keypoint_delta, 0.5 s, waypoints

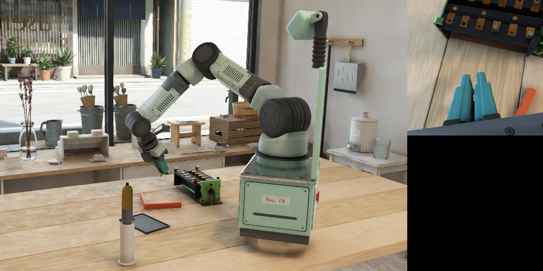R -133 503 1870, 36 82 45, 77 0 -63, 8. Camera 623, 1 20 98, 100 -3 0

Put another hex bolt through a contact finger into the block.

R489540561609408507589408502
